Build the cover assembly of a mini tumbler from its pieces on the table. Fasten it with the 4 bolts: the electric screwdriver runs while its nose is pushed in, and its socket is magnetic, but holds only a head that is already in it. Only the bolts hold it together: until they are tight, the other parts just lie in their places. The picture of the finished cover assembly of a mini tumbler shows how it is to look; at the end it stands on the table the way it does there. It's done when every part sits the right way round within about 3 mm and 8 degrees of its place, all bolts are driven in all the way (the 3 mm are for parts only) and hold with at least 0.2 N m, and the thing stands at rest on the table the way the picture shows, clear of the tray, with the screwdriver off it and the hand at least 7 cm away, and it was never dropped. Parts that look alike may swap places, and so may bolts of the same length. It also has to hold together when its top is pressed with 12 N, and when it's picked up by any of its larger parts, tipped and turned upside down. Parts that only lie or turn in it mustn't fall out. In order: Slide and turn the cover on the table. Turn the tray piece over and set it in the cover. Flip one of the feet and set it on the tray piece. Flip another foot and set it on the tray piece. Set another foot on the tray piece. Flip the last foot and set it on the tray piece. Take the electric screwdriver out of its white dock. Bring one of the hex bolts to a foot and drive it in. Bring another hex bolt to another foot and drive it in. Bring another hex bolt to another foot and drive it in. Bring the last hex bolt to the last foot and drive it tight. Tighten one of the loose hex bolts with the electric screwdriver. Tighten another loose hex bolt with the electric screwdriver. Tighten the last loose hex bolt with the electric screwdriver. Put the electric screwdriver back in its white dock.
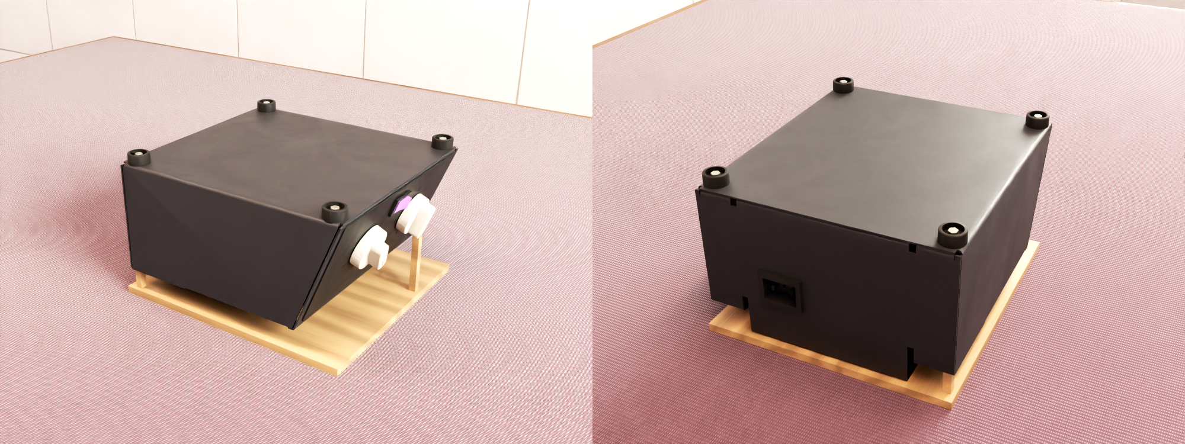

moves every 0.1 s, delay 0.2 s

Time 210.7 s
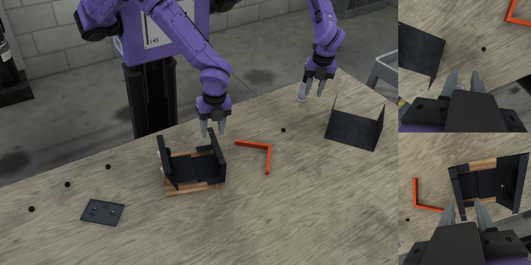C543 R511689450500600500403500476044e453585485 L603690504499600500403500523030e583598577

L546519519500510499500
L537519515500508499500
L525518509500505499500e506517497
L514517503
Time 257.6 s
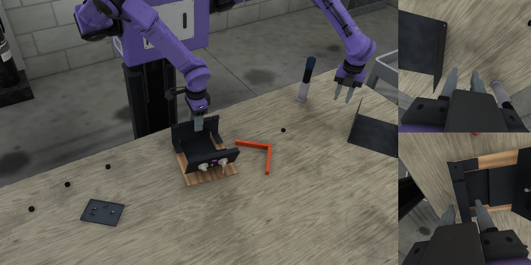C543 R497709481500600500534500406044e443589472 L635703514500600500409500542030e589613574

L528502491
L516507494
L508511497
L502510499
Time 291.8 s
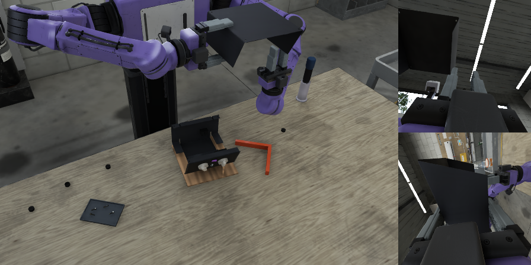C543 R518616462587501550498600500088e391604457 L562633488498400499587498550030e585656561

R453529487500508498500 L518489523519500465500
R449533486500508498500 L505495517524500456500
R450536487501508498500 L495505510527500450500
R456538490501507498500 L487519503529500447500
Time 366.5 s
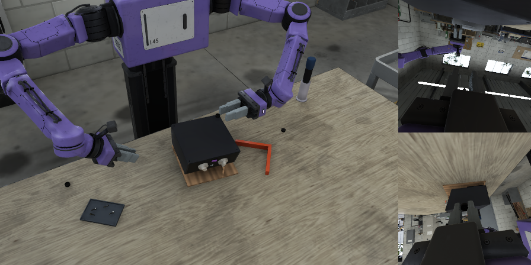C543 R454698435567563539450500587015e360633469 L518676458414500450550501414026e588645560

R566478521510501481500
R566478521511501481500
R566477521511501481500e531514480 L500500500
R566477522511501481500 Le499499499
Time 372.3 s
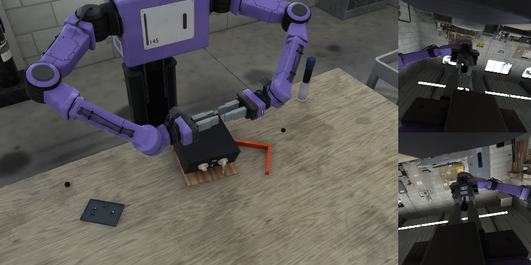C543 R512676455587501550450500587015e391645452 L517676457413500450550500413026e588645559

L492500496
L494500498
hold
hold
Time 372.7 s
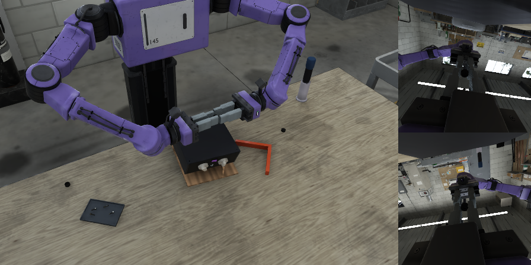C543 R512676455587501550450500587015e391645452 L513676455413500450550501413026e587645556

hold
L500500500500500500474
hold
hold
hold
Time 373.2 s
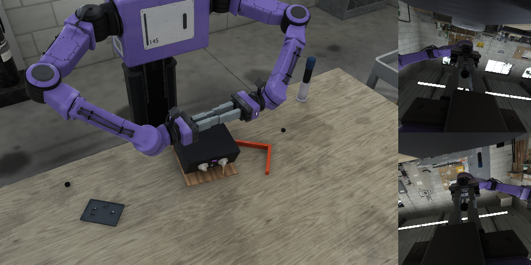C543 R512676455587501550450500587015e391645452 L512676455413500450550500413024e587646556

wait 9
R500500500500500499515
R500500500500500499511
hold
hold
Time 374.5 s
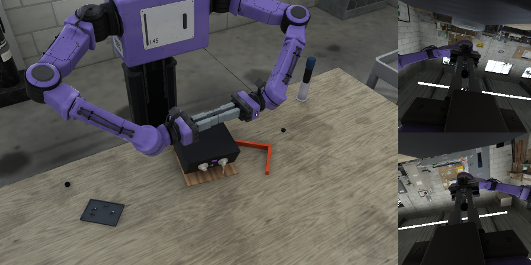C543 R512676455587500550450500587029e391645452 L512676455413500450550500413015e587646556

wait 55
R499500499 L501500500
R497500499 L503500501
R495500497500500501500 L505500503500500499500
R490501497499500502504 L506502503502502496500
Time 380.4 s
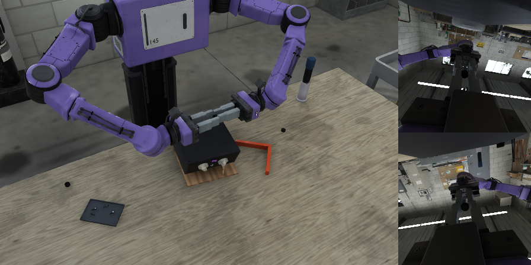C543 R512676455587500550450500587026e391645452 L513676455413500450550501413015e587646556

R483505495498500505500 L507505502504504491500
R471511494495500508500 L507510498508507482500
R459517492493500513500 L509516496512510473500
R448520491490500517500 L511520494515513464500
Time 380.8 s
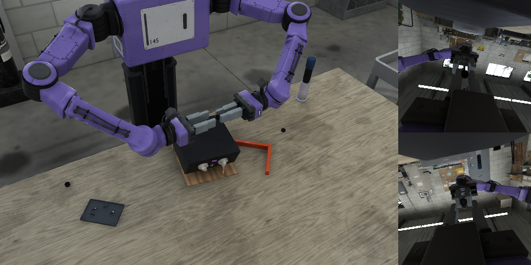C543 R508677453587503550450500587030e389644452 L515677456412506452548500412015e587643556

R440523491489500520500e461479519 L514523493517514457500e474435459
R436525490488500522505 L517523491516515453500
R434526489488500522500 L520522490514515451500
R434526488488499523500 L522521490512516450500
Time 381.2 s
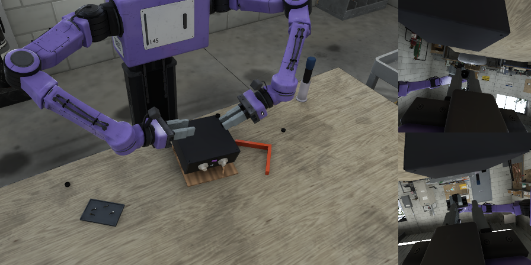C543 R491684450584526548451500587030e377637456 L518684454418549471533499406015e583626546

R434527489488499523500 L523520489509516449500
R435527489487499523500 L522518490507515451500
R435527489487500523500 L520515490504514456500e439478469
R434526488487500523500 L516511492503511464500
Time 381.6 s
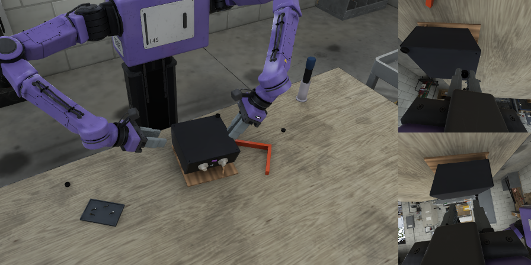C543 R468693446574553542451500587035e365632465 L526692450456590493515499401015e565607530

R433525487488500524500 L511508493501509474500
R433524486488499524500 L506505496500505484500
R432524486488499524500 L503504498500503492500
R431524486487499524500 L501502500
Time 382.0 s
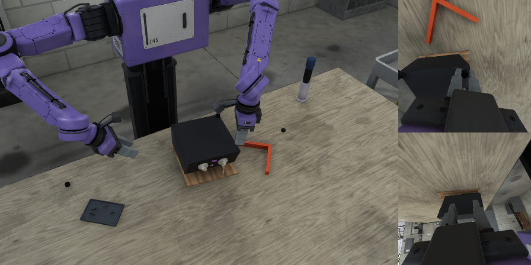C543 R445702441557576531451501587035e355633475 L532696447495600500502500400015e547601521

R431524487487500524500
R432523487487500524500
R432523487487500524500e489505522
R436521488488500522500
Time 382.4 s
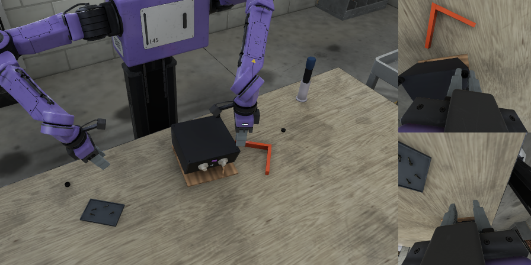C543 R422711436534592519450501587035e349637484 L532696447500600500500500400015e544600520

R441518489489500520500
R452514492491500517500
R464509494493500513500
R477506496496500509500
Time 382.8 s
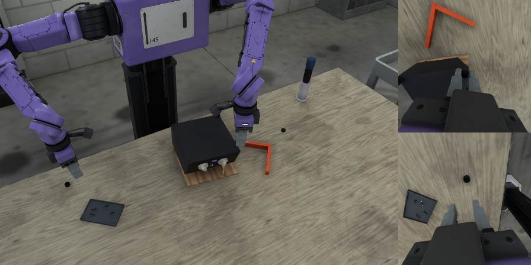C543 R400718432510599505450501587035e345639491 L532696447500600500500500400015e544600520

hold
hold
hold
hold
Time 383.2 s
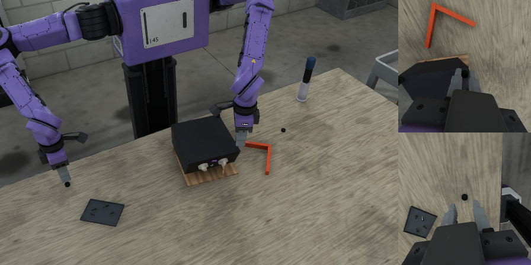C543 R393720431500600500450500587035e344640494 L532696447500600500500500400015e544600520

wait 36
L499501500
L498504500
L496508500
L495512499
L495514499
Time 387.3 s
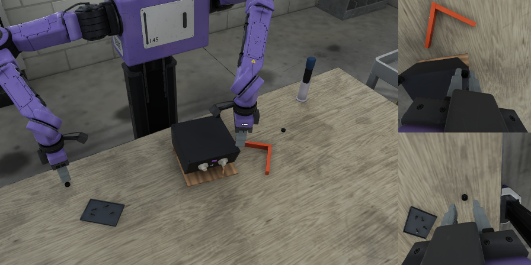C543 R393720431500600500450500587035e344640494 L532697447500600500500500400015e544600520

L496513498
L498510499
L499507500
L500504500
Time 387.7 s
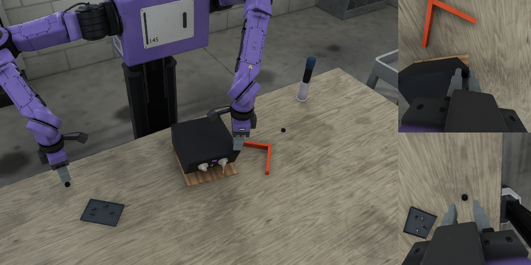C543 R393720431500600500450500587035e344640494 L530701447500600500500500400015e542603518

hold
hold
hold
hold
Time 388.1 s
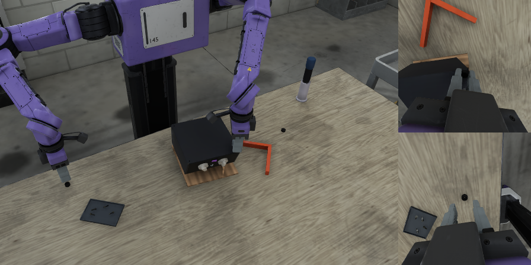C543 R393720431500600500450500587035e344640494 L530702446500600500500500400015e542604517

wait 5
L500502500500500500514
L500502500500500500512
hold
hold
L501497501
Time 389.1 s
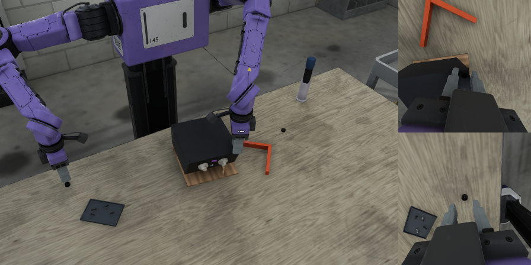C543 R393720431500600500450500587035e344640494 L530703446500600500500500400027e542604517

L502491501
L503485501
L505482501e506492507
L506483501
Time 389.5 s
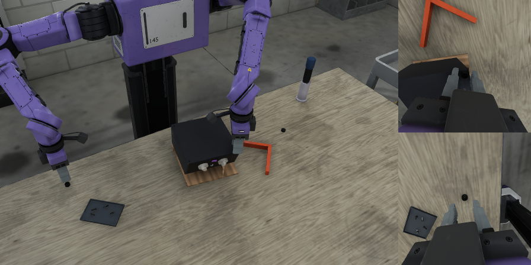C543 R393720431500600500450500587035e344640494 L530702447500600500500500400027e542603517

hold
L502495501
hold
L500500500
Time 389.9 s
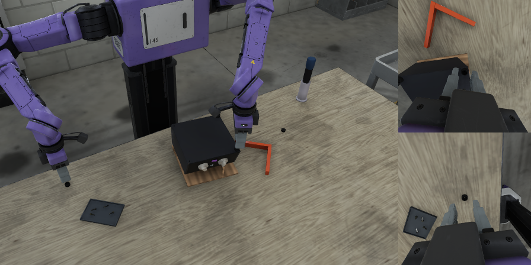C543 R393720431500600500450500587035e344640494 L532696447500600500500500400027e544601520

hold
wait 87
R500500500500500500503
R500503500
R500508500500500500493
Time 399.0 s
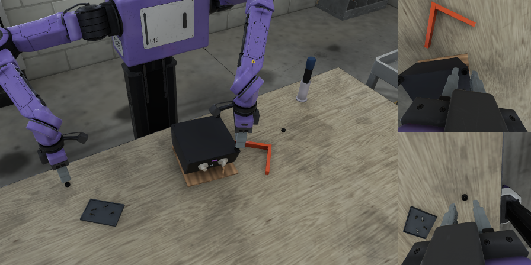C543 R393720431500600500450500587035e344640494 L532696447500600500500500400027e544601520

R499515501
R498521501
R499523500
R499522500
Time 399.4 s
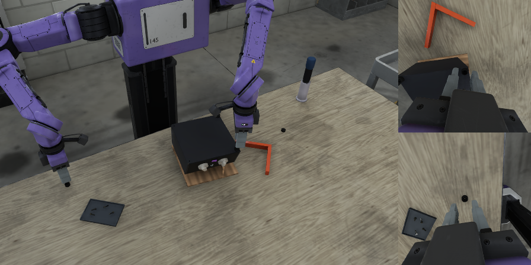C543 R393722431500600500450500587031e344640493 L532696447500600500500500400027e544601520

R500516499
R500511500499499500503
hold
hold
